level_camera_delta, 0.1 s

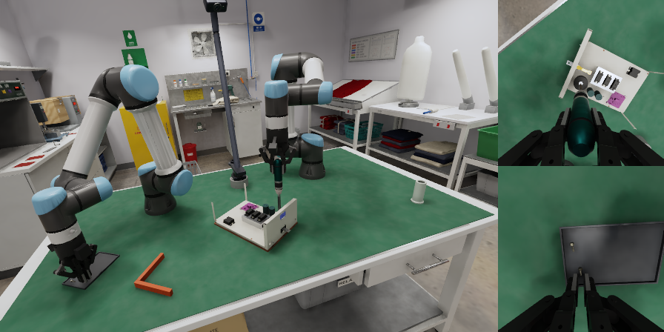R -576 564 569, 0 100 -1, 32 1 95, 8. L 78 344 800, -1 100 -1, -96 -1 27, 30. Camera 1360, -3 38 92, 100 8 0

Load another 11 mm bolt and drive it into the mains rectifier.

R500500500500500500501 L500499500500500500490
